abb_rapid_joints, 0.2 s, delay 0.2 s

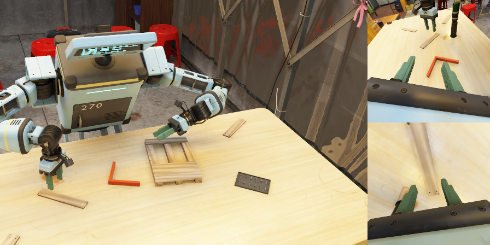R joints 105 62 -79 126 83 -92 15, 412 -273 82, 0 0 -100, 74 -67 0, 52. L joints 80 69 -50 125 128 -48 103, 417 146 213, 4 -92 -38, -92 12 -38, 58. Torso joints 357. Base. Camera 1660 -401 1150, -75 40 -54, 42 90 9
T_ROB_R: MoveAbsJ [104.8,62.4,-78.9,126.4,82.6,-92.1,15.2], vmax, fine, tool0;
T_ROB_R: g_MoveTo 51.7;
T_ROB_L: MoveAbsJ [80.4,69.0,-50.4,125.2,128.0,-47.8,102.6], vmax, fine, tool0;
T_ROB_L: g_MoveTo 57.6;
Set_torso [356.6];
Set_base [0.0,0.0,0.0];

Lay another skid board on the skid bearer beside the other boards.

T_ROB_R: MoveAbsJ [99.3,57.3,-82.1,121.1,75.3,-87.3,15.5], vmax, fine, tool0;
T_ROB_L: MoveAbsJ [81.5,65.6,-46.1,124.2,137.3,-45.1,98.0], vmax, fine, tool0;
Set_base [-0.1,0.3,0.0];
